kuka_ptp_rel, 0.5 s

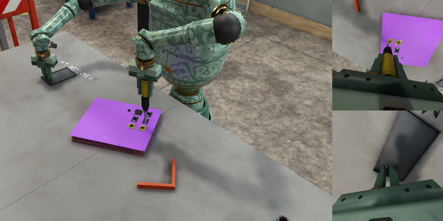R joints 70 59 -82 68 -121 82 130, 512 -477 15, 0 0 -100, -59 81 0, 11. L joints 126 33 -122 117 127 -78 121, 424 141 211, -1 0 -100, 40 -91 -1, 30. Torso joints 298. Base. Camera 1139 922 972, -57 -53 -63, -71 71 4

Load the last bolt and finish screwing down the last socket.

R: PTP_REL {A1 0.02, A2 -0.07, A3 0.02, A4 -0.16, A5 0.07, A6 0.02, A7 -0.11}
R: GRIP(0.1)
L: GRIP(19.8)
